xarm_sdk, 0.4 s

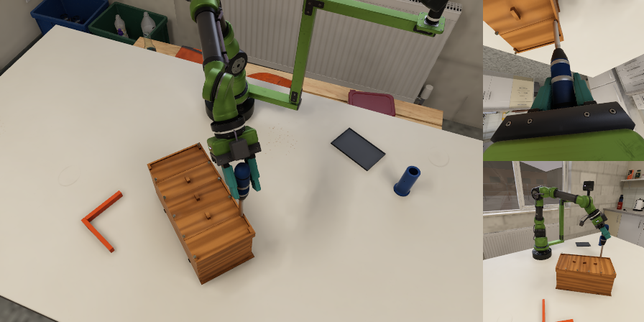R 462 227 303, 44 43 -79, -71 71 -1, 38. Camera 871 370 1014, -54 -20 -82, -36 93 1
arm.set_servo_cartesian([462.0, 226.8, 302.6, -179.5, 38.1, -134.6])
arm.set_gripper_position(347)

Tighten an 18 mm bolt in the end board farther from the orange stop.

arm.set_servo_cartesian([460.4, 227.6, 299.7, -179.9, 37.8, -134.9])
arm.set_gripper_position(256)
